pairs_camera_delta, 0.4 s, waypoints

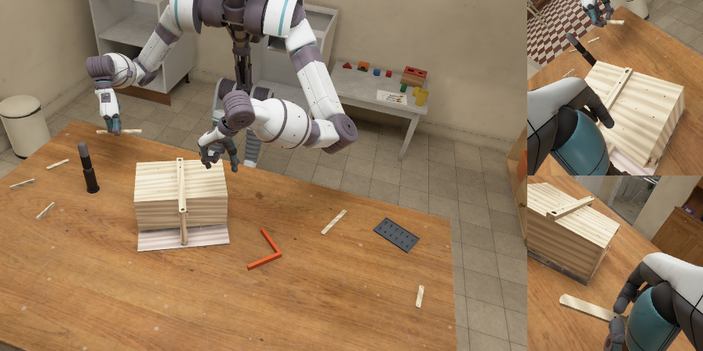R -567 -169 1610, 2 77 64, 17 62 -76, 1, tips 24 42 133, 27 73 136, 9 56 79. L -142 -32 1347, 13 80 58, 93 11 -35, 50, tips 22 -9 153, 22 -103 153, 8 -54 93. Base. Camera 1150, 8 -75 -65

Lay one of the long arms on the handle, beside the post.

R: position x=+47 y=-5 z=-74 rotation rx=-0.4 ry=+8.9 rz=+7.7 grip=-1 thumb thumb_x=+1 thumb_y=+7 thumb_z=-3 index index_x=+1 index_y=-7 index_z=-3 middle middle_x=+0 middle_y=+0 middle_z=+0 | L: position x=+93 y=+11 z=-16 rotation rx=+4.7 ry=+11.4 rz=+5.0 grip=-22 thumb thumb_x=+3 thumb_y=-15 thumb_z=-19 index index_x=+3 index_y=+16 index_z=-18 middle middle_x=+0 middle_y=+0 middle_z=+0 | base forward=+0 left=+0 turn_left=+0.0
